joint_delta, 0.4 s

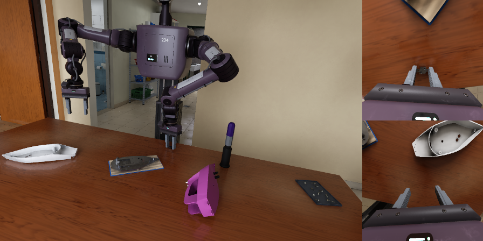R joints 109 64 -126 115 -70 0 -62, 406 -300 172, 0 0 -100, 36 -93 0, 65. L joints 76 31 -127 118 -58 -32 -25, 262 141 17, 1 7 -100, -32 -95 -7, 31. Torso joints 780. Base. Camera 1187 418 493, -92 -23 -32, -27 96 8

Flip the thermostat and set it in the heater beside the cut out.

R468559521491621570358482 L521510513533471509525490 B500500500
